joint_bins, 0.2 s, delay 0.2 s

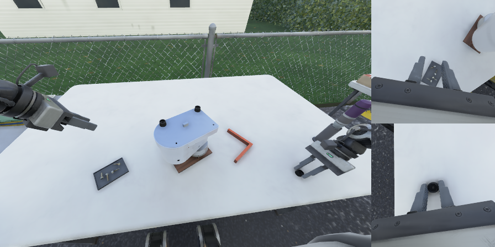R joints 53 91 -88 82 -54 70 -126, 274 -483 18, -9 49 -87, 98 18 0, 23. L joints 79 79 -71 123 -88 68 2, 421 257 223, 37 -33 -87, -67 -74 -1, 34. Torso joints 376. Base. Head -7 45. Camera 121 -10 491, 70 -8 -71, -12 -99 0

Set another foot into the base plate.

129 129 129 129 127 129 129 1 128 128 128 128 128 128 128 79 128 128 128 128 128 128
